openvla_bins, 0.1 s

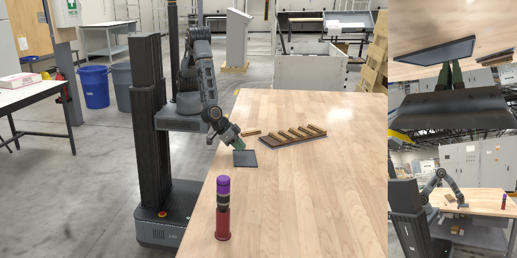R 198 75 1302, 67 72 21, 18 -42 89, 6. Base. Camera 616, -3 -92 -38

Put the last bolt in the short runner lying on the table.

131 124 136 137 134 143 0 128 128 128
